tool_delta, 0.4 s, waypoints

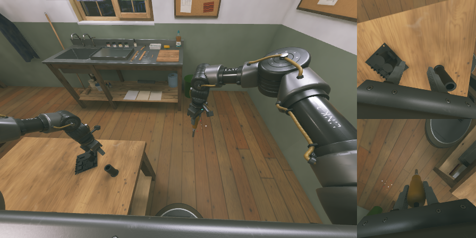R 99 525 452, -1 100 1, -69 0 -72, 34. L -493 685 342, 0 100 0, 89 0 -46, 56. Base. Camera 805, 0 75 66, 100 0 0

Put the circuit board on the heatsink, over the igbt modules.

R500500499500500500466 L481420520500500428500 B500500500
